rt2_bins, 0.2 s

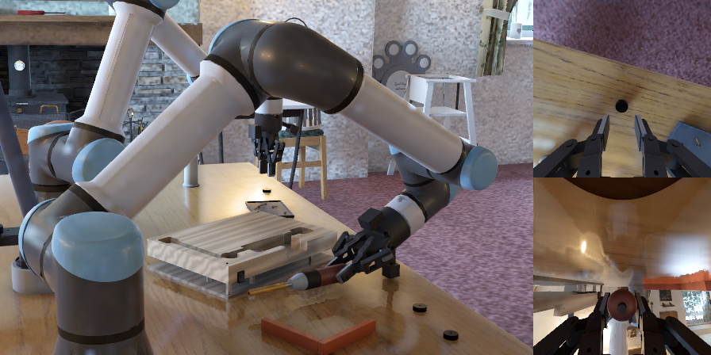R 523 -176 41, -85 -22 -47, 25 -97 0, 33. L 633 573 72, -1 -1 -100, 26 -97 0, 35. Camera -56 -1439 525, 32 92 -22, 95 -32 2

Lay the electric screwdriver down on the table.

0 129 128 124 127 128 128 187 128 128 128 128 128 128 150
